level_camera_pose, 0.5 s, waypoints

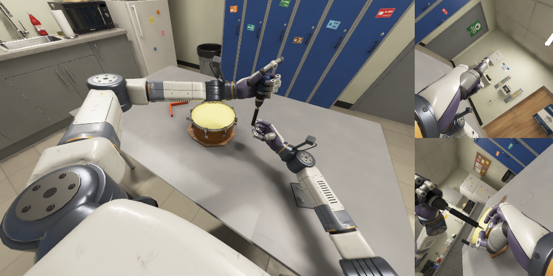R 185 400 425, -97 -14 22, 22 -2 97, 11, tips 18 29 106, 18 65 108, 6 44 74, -10 40 66, -21 39 59. L 217 197 381, 64 -16 -75, -74 15 -66, 0, tips 66 -95 80, 22 -41 74, 5 -40 73, -11 -37 70, -28 -41 71. Base. Head 32 48. Camera 562, 0 74 67, 100 0 0
R546600356403486522522498597011t500500500i500500500m500500500r500500500l500500500 L554549345564484425426515434000t500500500i500500500m500500500r500500500l500500500 B500500500 E500500

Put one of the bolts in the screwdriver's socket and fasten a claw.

R557601353403489519520497598000t501514494i502487494m500500497r500500497l500500497 L551549358574487434436516425000t498499500i500501497m500499495r500499496l500500498
